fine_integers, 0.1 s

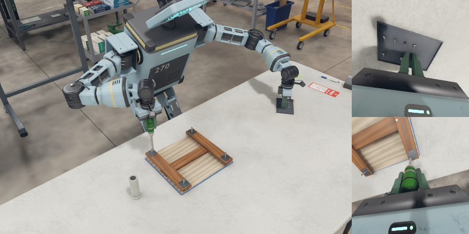R 379 -324 180, 0 0 -100, -12 -99 0, 31. L 541 486 20, 0 0 -100, 65 -76 0, 9. Base. Camera 1406 -919 1122, -65 47 -60, 61 79 -4
37879,-32400,18050,31333,-1947,19,3137,54070,48624,2004,29446,10909,-1,855,0,0,0

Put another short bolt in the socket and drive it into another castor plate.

37883,-32405,17666,31366,-1983,-5,0,54162,48588,1404,29455,10885,14,928,6,1,-1
